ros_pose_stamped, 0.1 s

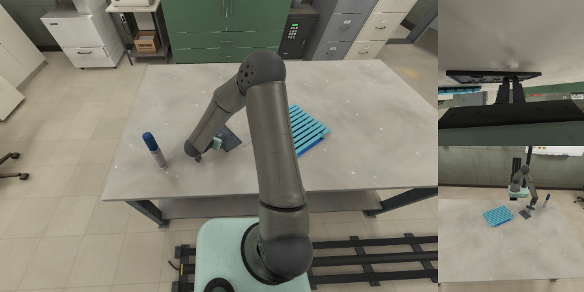R 526 140 18, 70 -42 -58, 51 86 0, 6. Base. Camera 4 149 671, 57 -1 -82, -2 -100 0
pose: {position: {x: 0.5259, y: 0.1402, z: 0.0182}, orientation: {x: 0.237, y: 0.855, z: -0.122, w: 0.444}}
gripper: {position: 0.0060}
base: {forward: 0.0000, left: 0.0000, turn_left: 0.000}

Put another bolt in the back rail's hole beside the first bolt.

pose: {position: {x: 0.5260, y: 0.1403, z: 0.0182}, orientation: {x: 0.237, y: 0.856, z: -0.122, w: 0.443}}
gripper: {position: 0.0000}
